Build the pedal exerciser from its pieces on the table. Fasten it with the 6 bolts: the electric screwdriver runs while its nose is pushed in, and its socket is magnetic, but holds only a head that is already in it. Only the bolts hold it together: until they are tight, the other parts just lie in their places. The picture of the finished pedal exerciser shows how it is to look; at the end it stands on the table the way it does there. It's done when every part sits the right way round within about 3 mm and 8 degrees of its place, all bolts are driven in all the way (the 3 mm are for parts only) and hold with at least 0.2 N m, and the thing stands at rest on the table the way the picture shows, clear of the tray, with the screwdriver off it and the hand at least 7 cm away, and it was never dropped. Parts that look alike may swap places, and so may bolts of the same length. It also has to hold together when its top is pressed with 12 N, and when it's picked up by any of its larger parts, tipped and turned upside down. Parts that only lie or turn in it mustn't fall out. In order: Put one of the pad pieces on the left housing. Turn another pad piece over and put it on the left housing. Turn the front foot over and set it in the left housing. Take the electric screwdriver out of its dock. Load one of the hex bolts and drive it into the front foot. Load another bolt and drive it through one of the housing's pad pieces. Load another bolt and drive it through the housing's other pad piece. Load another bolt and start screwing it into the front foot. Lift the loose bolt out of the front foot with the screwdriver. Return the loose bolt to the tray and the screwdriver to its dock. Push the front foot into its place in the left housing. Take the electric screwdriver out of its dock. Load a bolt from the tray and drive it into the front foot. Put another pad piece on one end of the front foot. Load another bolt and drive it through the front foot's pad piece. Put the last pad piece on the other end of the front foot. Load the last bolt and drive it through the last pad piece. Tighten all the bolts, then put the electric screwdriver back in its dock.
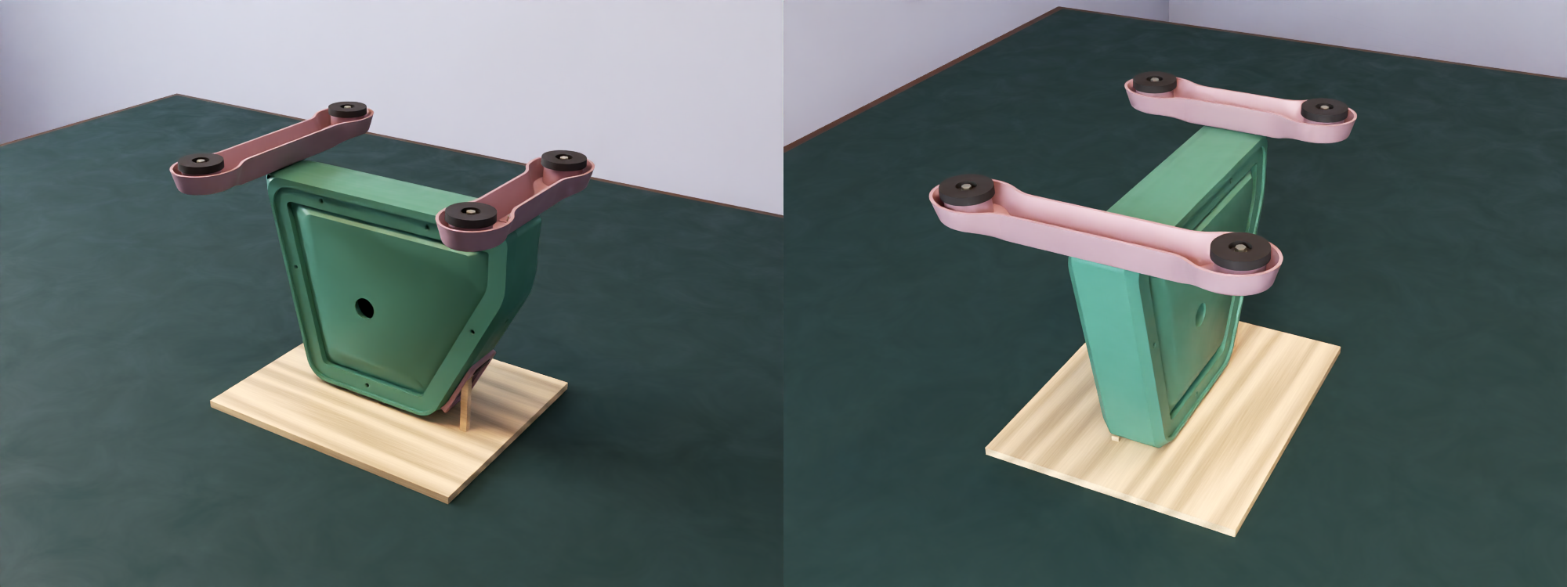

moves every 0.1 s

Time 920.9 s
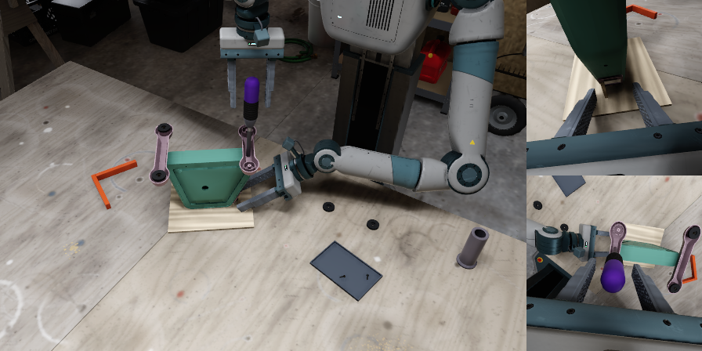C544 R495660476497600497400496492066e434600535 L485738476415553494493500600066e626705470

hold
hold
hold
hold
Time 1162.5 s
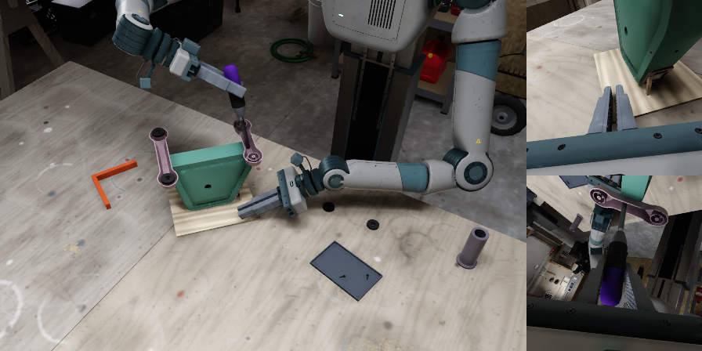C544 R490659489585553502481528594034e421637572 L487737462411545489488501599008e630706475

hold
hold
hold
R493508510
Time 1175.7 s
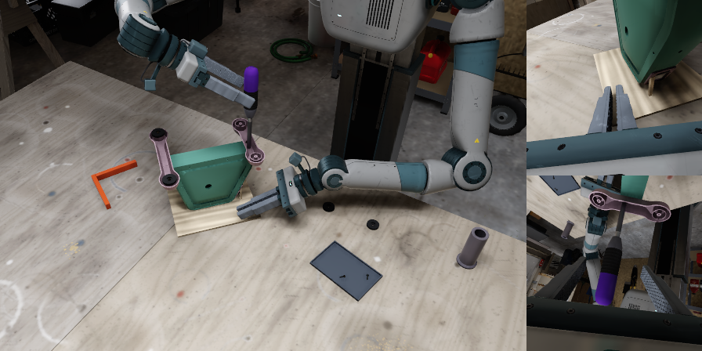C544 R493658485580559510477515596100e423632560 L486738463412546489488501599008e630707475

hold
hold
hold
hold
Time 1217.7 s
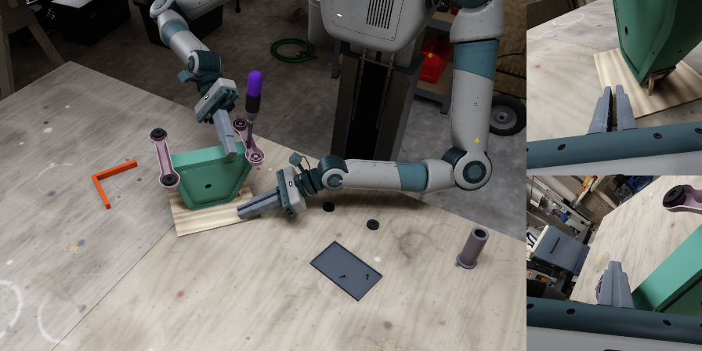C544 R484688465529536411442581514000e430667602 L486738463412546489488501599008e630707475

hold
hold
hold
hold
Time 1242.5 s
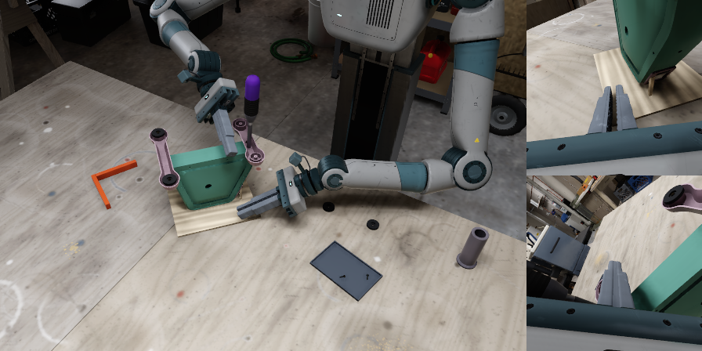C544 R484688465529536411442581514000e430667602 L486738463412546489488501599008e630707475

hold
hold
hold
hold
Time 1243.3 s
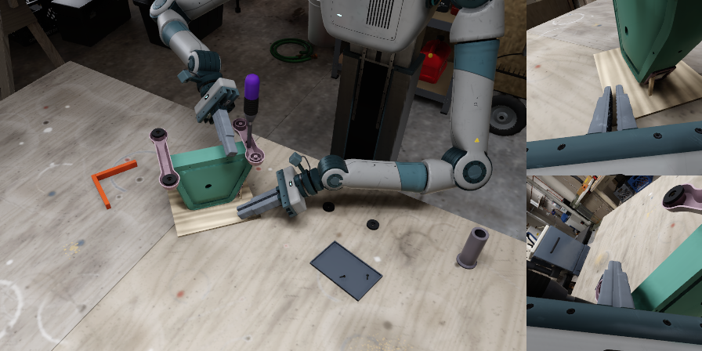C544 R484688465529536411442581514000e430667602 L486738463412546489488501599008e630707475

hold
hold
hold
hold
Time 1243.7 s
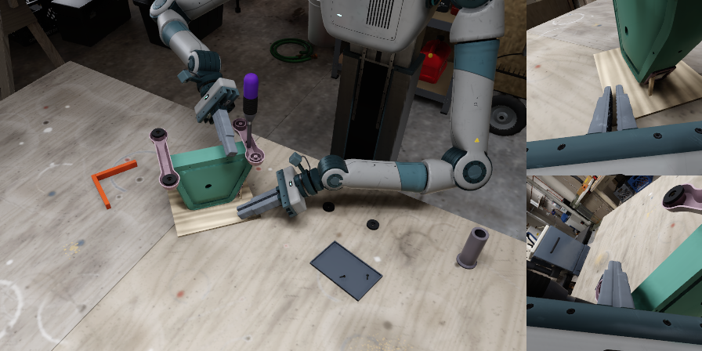C544 R484688465529536411442581514000e430667602 L486738463412546489488501599008e630707475

hold
hold
hold
hold
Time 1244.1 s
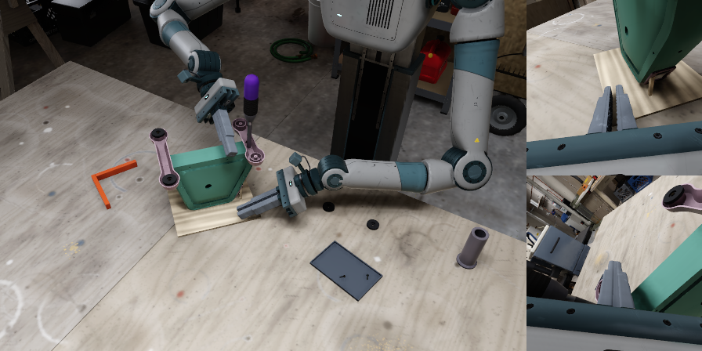C544 R484688465529536411442581514000e430667602 L486738463412546489488501599008e630707475

hold
hold
hold
hold
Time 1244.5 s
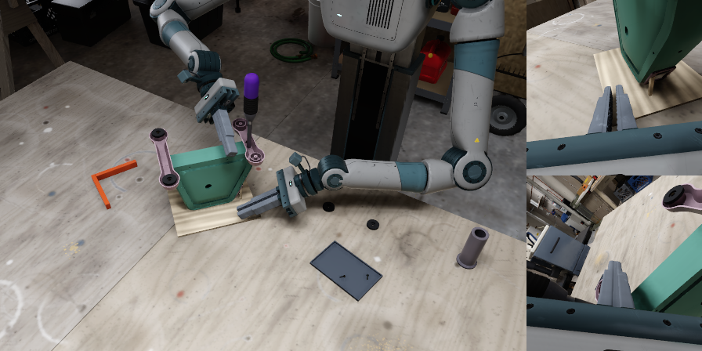C544 R484688465529536411442581514000e430667602 L486738463412546489488501599008e630707475

hold
hold
hold
hold
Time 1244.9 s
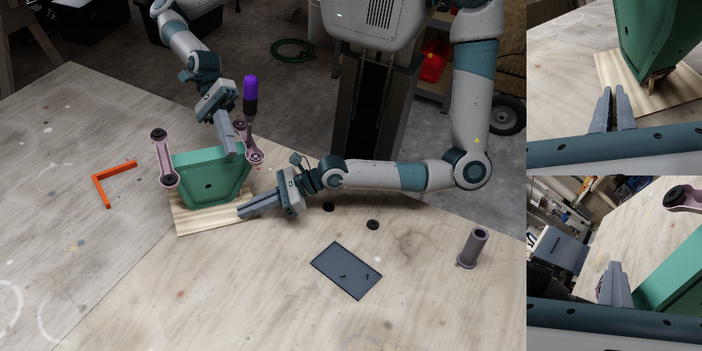C544 R484688465529536411442581514000e430667602 L486738463412546489488501599008e630707475

hold
hold
hold
hold
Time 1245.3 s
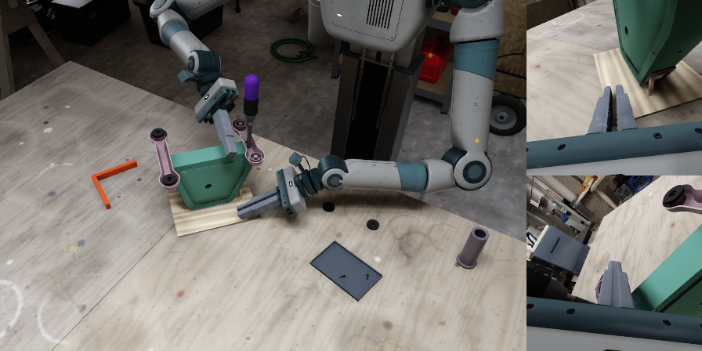C544 R484688465529536411442581514000e430667602 L486738463412546489488501599008e630707475

hold
hold
hold
hold
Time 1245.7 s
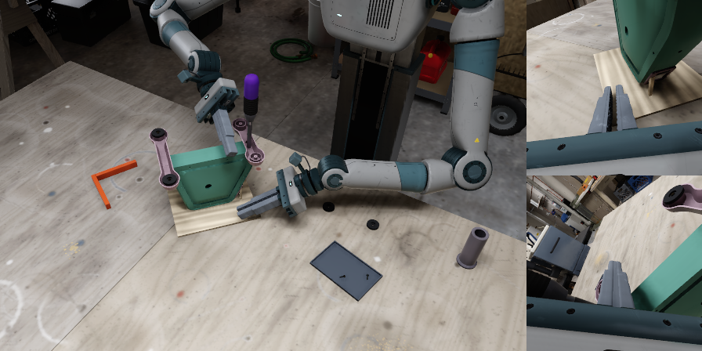C544 R484688465529536411442581514000e430667602 L486738463412546489488501599008e630707475

hold
hold
hold
hold
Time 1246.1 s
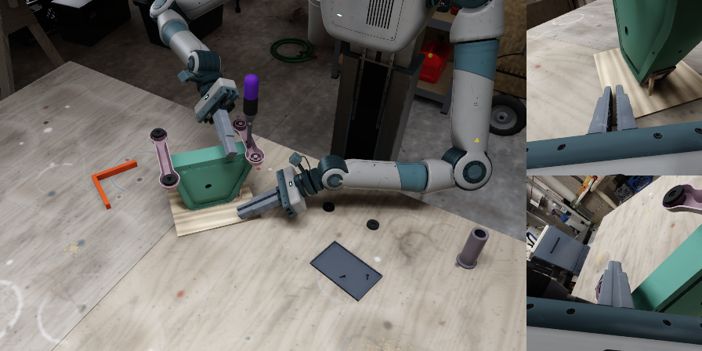C544 R484688465529536411442581514000e430667602 L486738463412546489488501599008e630707475

hold
hold
hold
hold
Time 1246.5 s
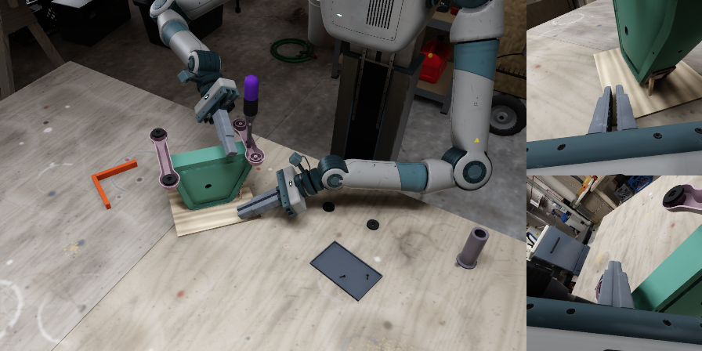C544 R484688465529536411442581514000e430667602 L486738463412546489488501599008e630707475

hold
hold
hold
hold
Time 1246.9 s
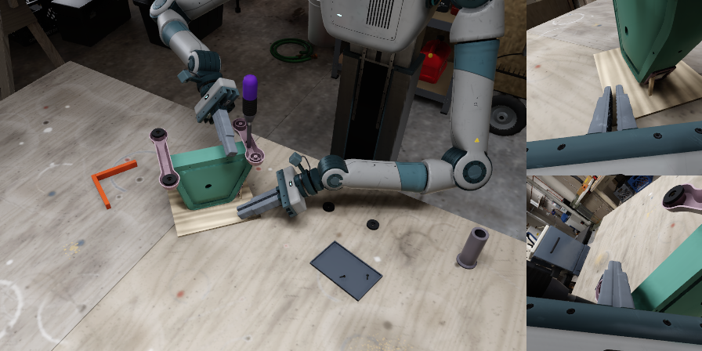C544 R484688465529536411442581514000e430667602 L486738463412546489488501599008e630707475

hold
hold
hold
hold
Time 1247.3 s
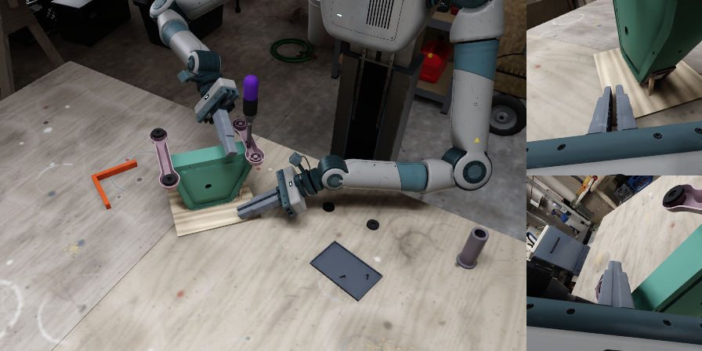C544 R484688465529536411442581514000e430667602 L486738463412546489488501599008e630707475

hold
hold
hold
hold
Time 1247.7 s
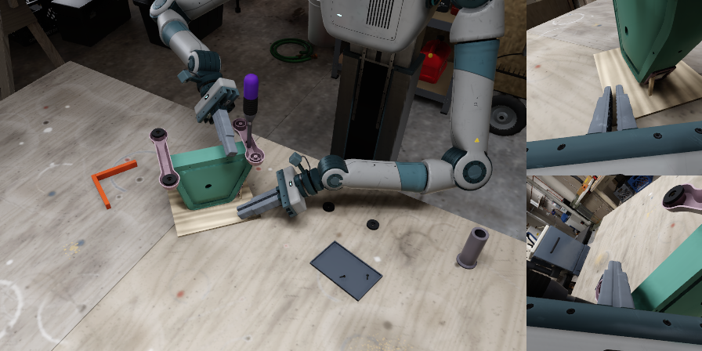C544 R484688465529536411442581514000e430667602 L486738463412546489488501599008e630707475

hold
hold
hold
hold
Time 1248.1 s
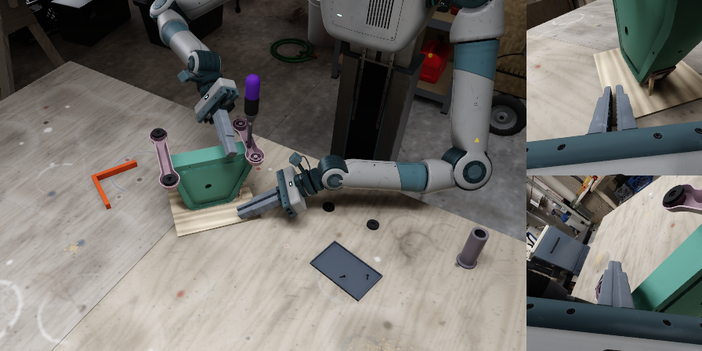C544 R484688465529536411442581514000e430667602 L486738463412546489488501599008e630707475

hold
hold
hold
hold
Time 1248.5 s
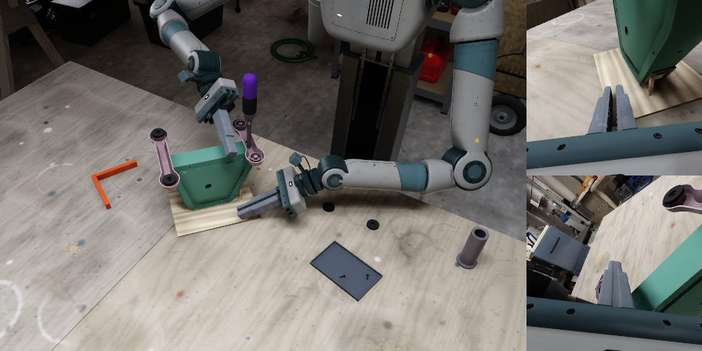C544 R484688465529536411442581514000e430667602 L486738463412546489488501599008e630707475

hold
hold
hold
hold
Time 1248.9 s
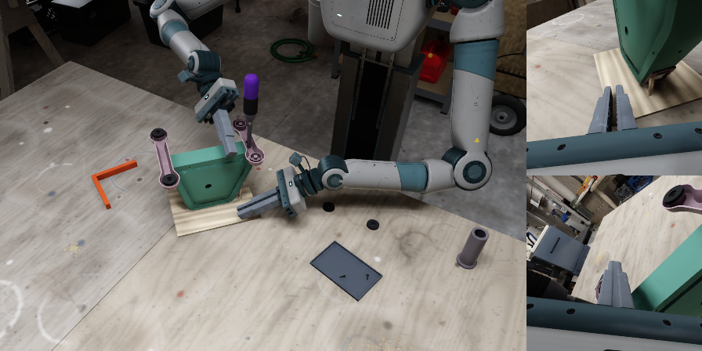C544 R484688465529536411442581514000e430667602 L486738463412546489488501599008e630707475

hold
hold
hold
hold
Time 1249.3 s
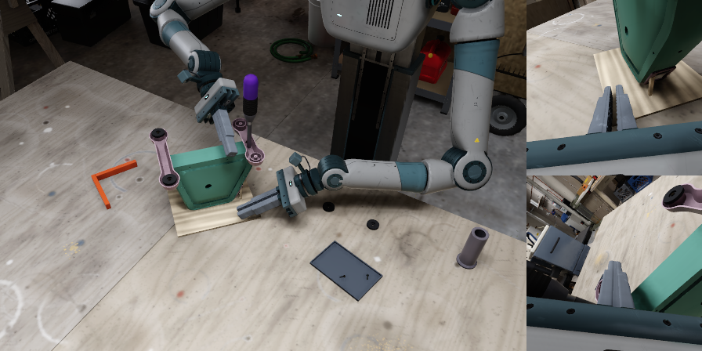C544 R484688465529536411442581514000e430667602 L486738463412546489488501599008e630707475

hold
hold
hold
hold
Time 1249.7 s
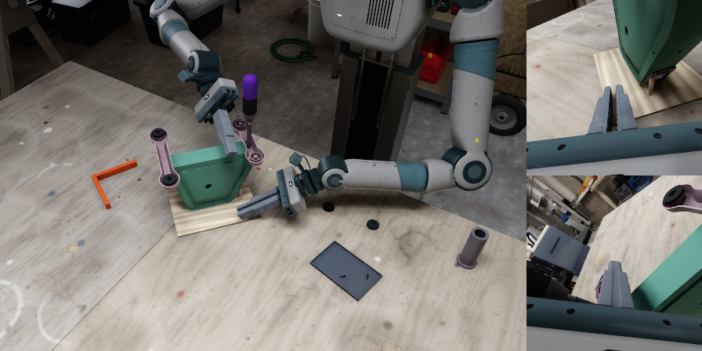C544 R484688465529536411442581514000e430667602 L486738463412546489488501599008e630707475

hold
hold
hold
hold
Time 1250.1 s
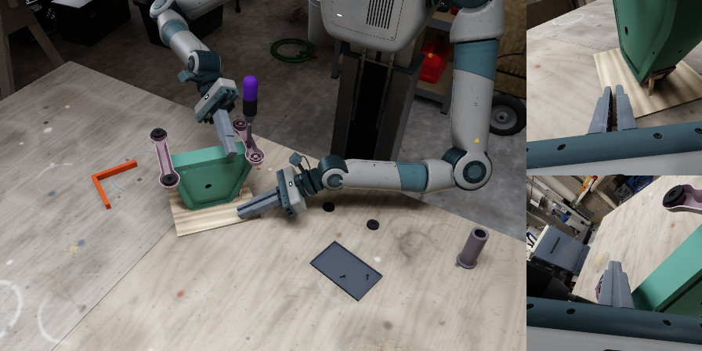C544 R484688465529536411442581514000e430667602 L486738463412546489488501599008e630707475

hold
hold
hold
hold
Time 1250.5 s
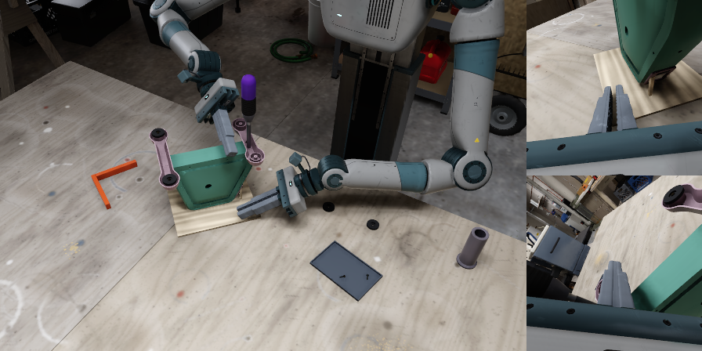C544 R484688465529536411442581514000e430667602 L486738463412546489488501599008e630707475

hold
hold
hold
hold
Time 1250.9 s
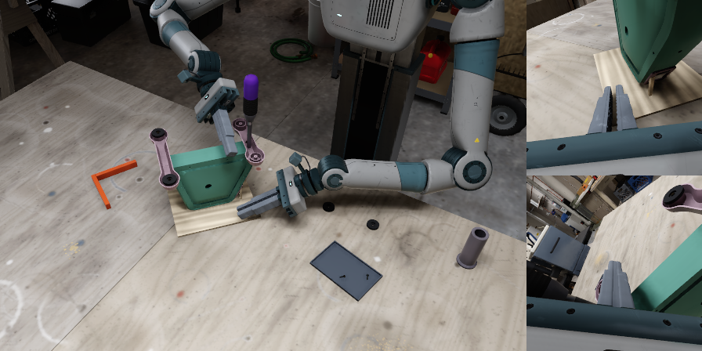C544 R484688465529536411442581514000e430667602 L486738463412546489488501599008e630707475

hold
hold
hold
hold
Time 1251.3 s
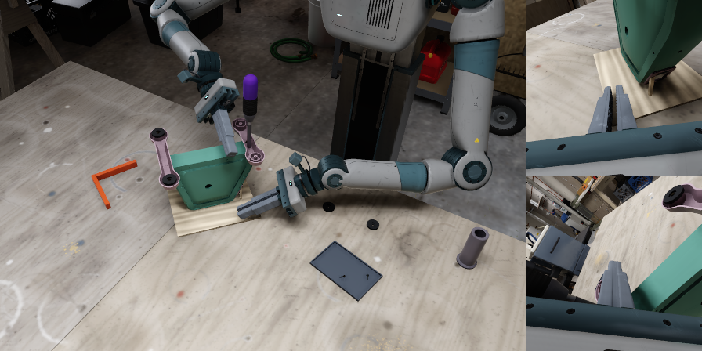C544 R484688465529536411442581514000e430667602 L486738463412546489488501599008e630707475

hold
hold
hold
hold
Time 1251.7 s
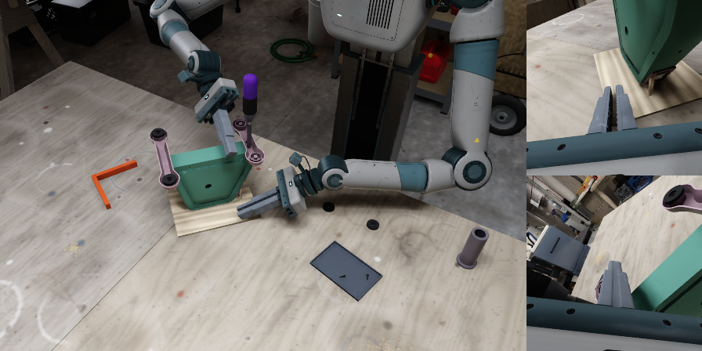C544 R484688465529536411442581514000e430667602 L486738463412546489488501599008e630707475

hold
hold
hold
hold
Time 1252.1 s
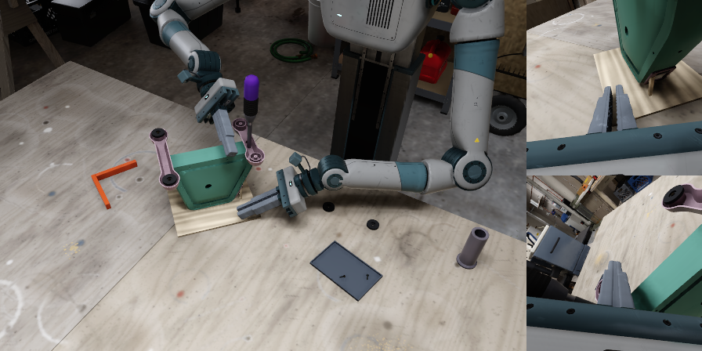C544 R484688465529536411442581514000e430667602 L486738463412546489488501599008e630707475

hold
hold
hold
hold
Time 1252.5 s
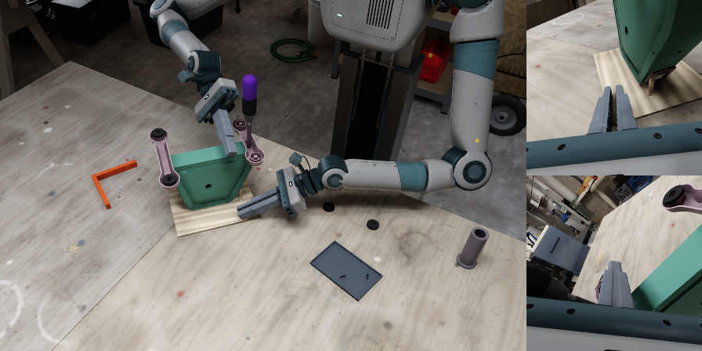C544 R484688465529536411442581514000e430667602 L486738463412546489488501599008e630707475

hold
hold
hold
hold
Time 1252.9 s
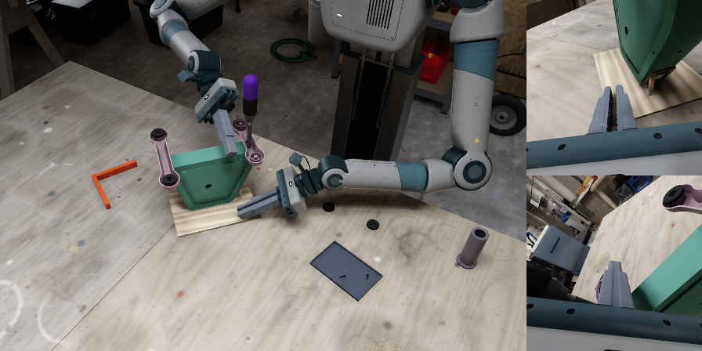C544 R484688465529536411442581514000e430667602 L486738463412546489488501599008e630707475

hold
hold
hold
hold
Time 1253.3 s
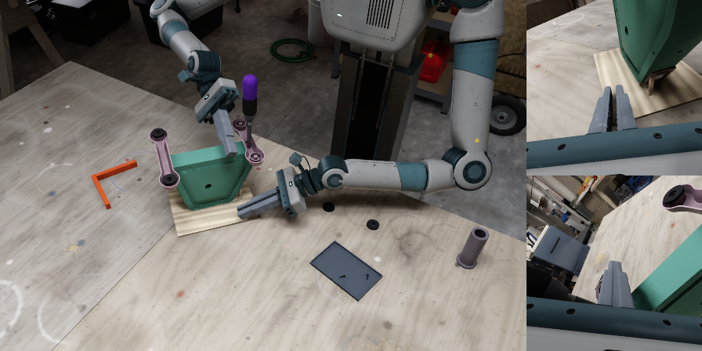C544 R484688465529536411442581514000e430667602 L486738463412546489488501599008e630707475

hold
hold
hold
hold
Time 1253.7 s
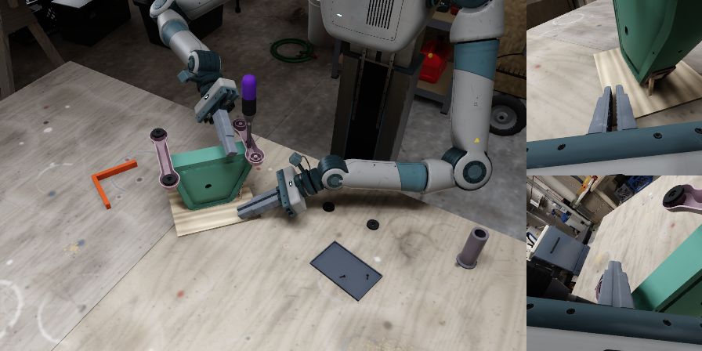C544 R484688465529536411442581514000e430667602 L486738463412546489488501599008e630707475

hold
hold
hold
hold
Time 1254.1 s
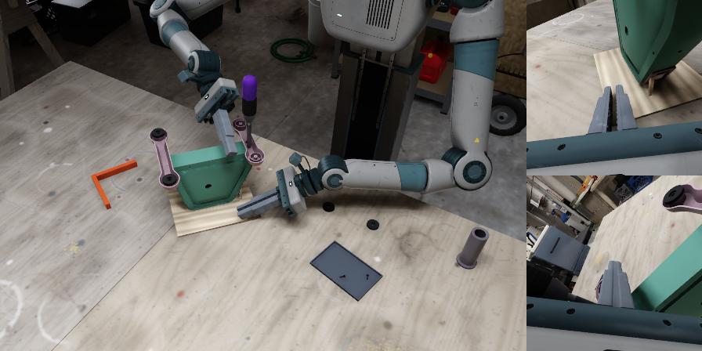C544 R484688465529536411442581514000e430667602 L486738463412546489488501599008e630707475

hold
hold
hold
hold
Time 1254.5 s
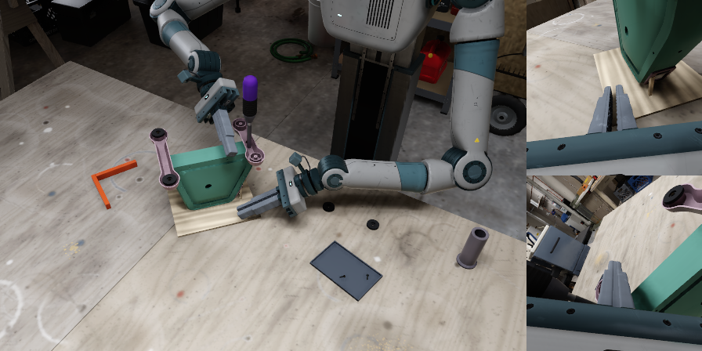C544 R484688465529536411442581514000e430667602 L486738463412546489488501599008e630707475

hold
hold
hold
hold
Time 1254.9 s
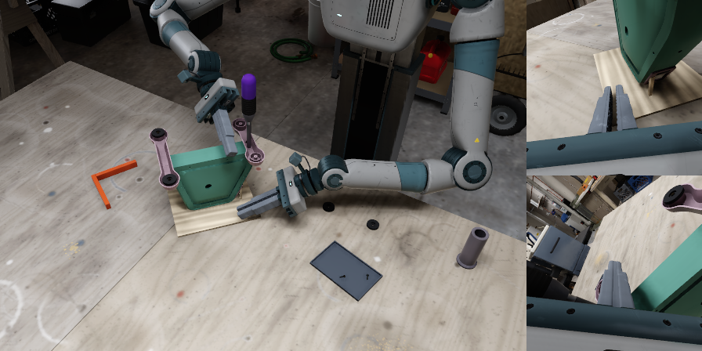C544 R484688465529536411442581514000e430667602 L486738463412546489488501599008e630707475

hold
hold
hold
hold
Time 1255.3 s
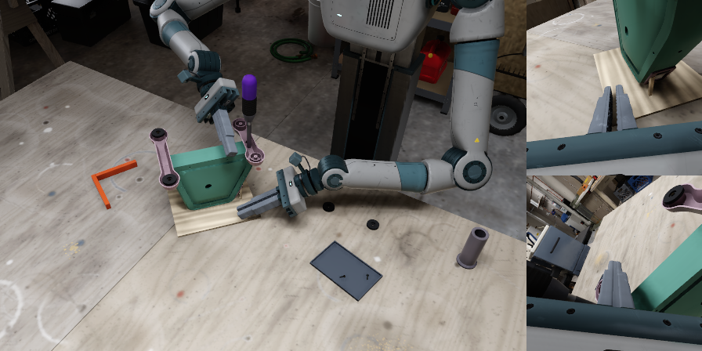C544 R484688465529536411442581514000e430667602 L486738463412546489488501599008e630707475

hold
hold
hold
hold
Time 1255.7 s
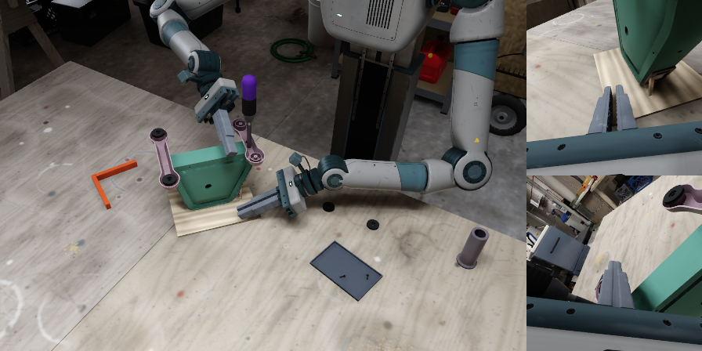C544 R484688465529536411442581514000e430667602 L486738463412546489488501599008e630707475

R498499499
R497497500e496492501
R492492501
R488487503
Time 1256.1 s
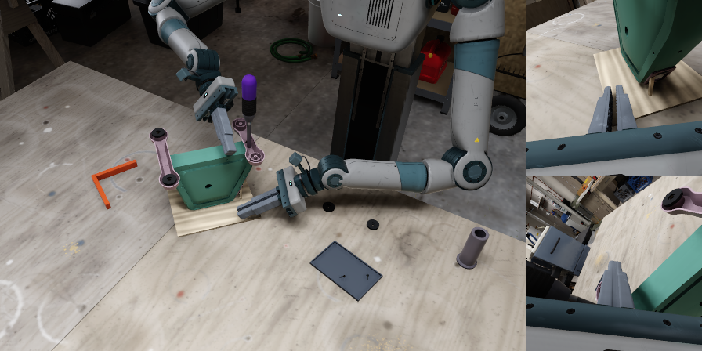C544 R483687466529536411442581514000e429665602 L486738463412546489488501599008e630707475

R484481504
R481476506
R479471506
R478469506502500500540
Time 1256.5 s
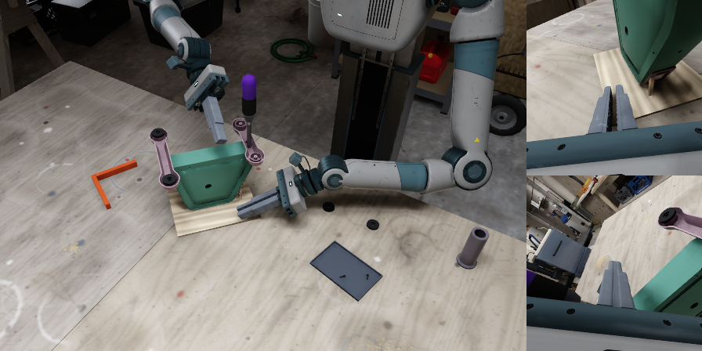C544 R478680467529536411442581514000e426657605 L486738463412546489488501599008e630707475

R480468505506500499540
R484467505513501497540
R491467504523502494540
R499465505533504492540
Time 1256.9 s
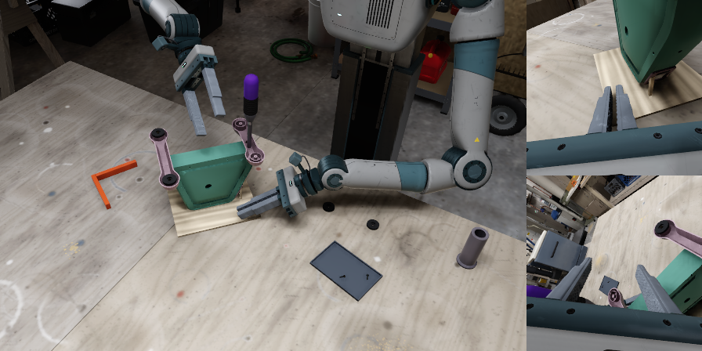C544 R472670469529545415445580523080e421645604 L486738463412546489488501599008e630707475

R505464506541506491530
R508461508546507491500
R509459510549509493500
R509456513550511494500e503440410
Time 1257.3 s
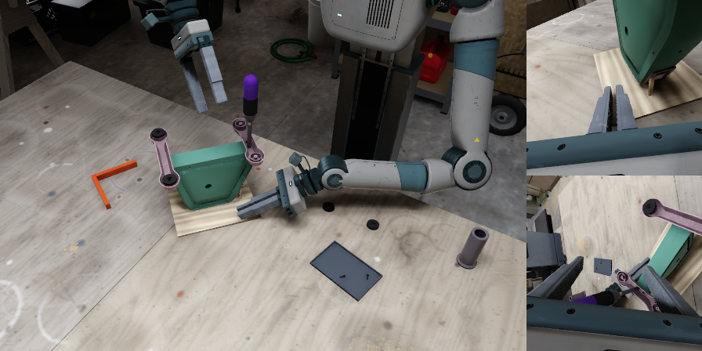C544 R474657472530578445457562565110e418632584 L486738463412546489488501599008e630707475

R509456514550512496500
R508456515549514498500
R509459513546518500500
R510464511541523502500e525439439
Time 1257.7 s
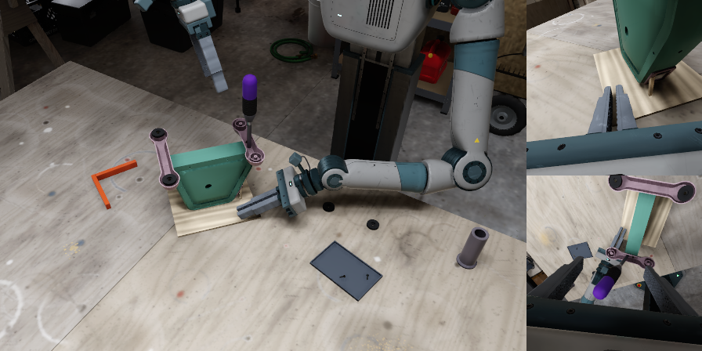C544 R477643477527595487471521593110e422613558 L486738463412546489488501599008e630707475

R512473508533530504500e522444457
R514481506525537506500
R515489505517543508500
R516495504512547509500
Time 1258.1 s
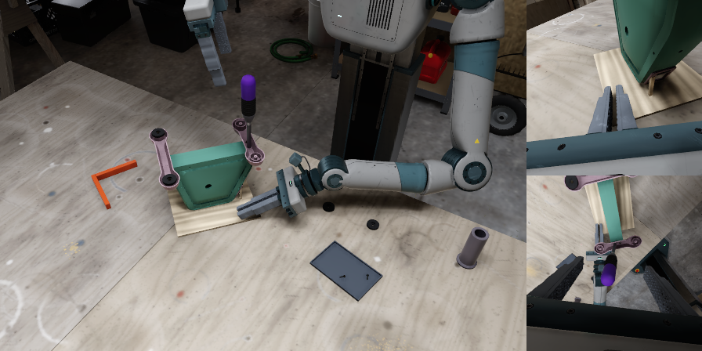C544 R481637479519598504510494599110e428598547 L486738463412546489488501599008e630707475

R516499503508549509500
R516500502506550509500
R516500502505550509500e507476497
R516500503504550509500
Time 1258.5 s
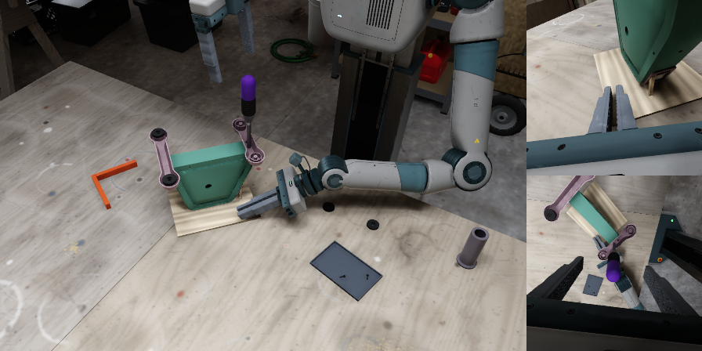C544 R486637480511599503560491579110e430591545 L486738463412546489488501599008e630707475

R516500503503551508500
R516501503502551508500
R515501502501551507500
R512500501500551506500e511476497
